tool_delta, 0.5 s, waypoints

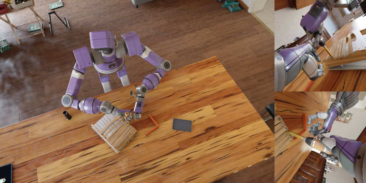R -144 1439 639, 47 37 -80, 85 5 52, 0, tips 63 97 78, 21 32 75, 5 28 62, -11 28 52. L -113 1536 729, -8 89 -44, 15 45 88, 2, tips 18 -34 106, 18 -60 108, 7 -43 74, -10 -40 66. Base. Camera 2397, -6 84 53, 100 7 0

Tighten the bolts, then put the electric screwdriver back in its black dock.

R506501503502499500500t501498502i500500494m501502497r500502498 L503497497501500501501i500497500m500500500r500500500 B500500500
